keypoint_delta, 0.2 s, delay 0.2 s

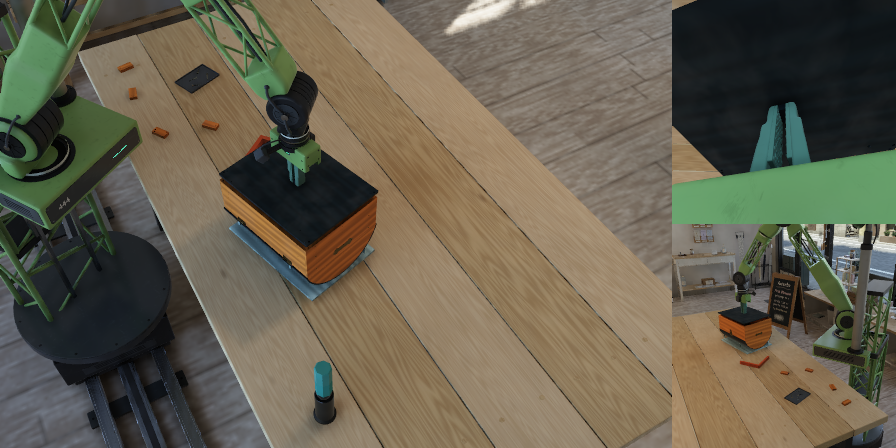R -94 1159 1072, 0 100 0, -70 0 71, 7. Base. Camera 1368, -1 77 63, 100 1 0

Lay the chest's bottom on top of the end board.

R500504500496499505506500494 B500500500
